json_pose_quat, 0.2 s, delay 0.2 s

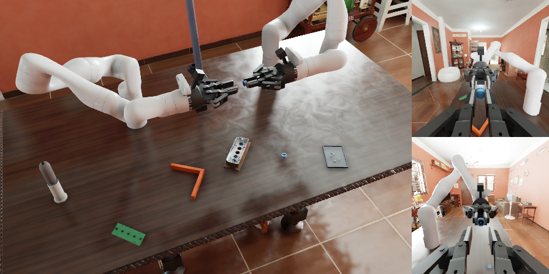R 444 -53 370, 0 100 0, 100 0 0, 30. L 445 31 371, 0 -100 0, -100 0 0, 16. Camera 1359 -447 1132, -68 23 -70, 36 93 -4
{"right": {"position": [0.444, -0.053, 0.370], "rotation": [0.500, -0.501, -0.500, -0.499], "gripper": 0.030}, "left": {"position": [0.445, 0.031, 0.371], "rotation": [0.499, 0.500, -0.499, 0.502], "gripper": 0.016}}

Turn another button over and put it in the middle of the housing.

{"right": {"position": [0.444, -0.035, 0.371]}, "left": {"gripper": 0.010}}
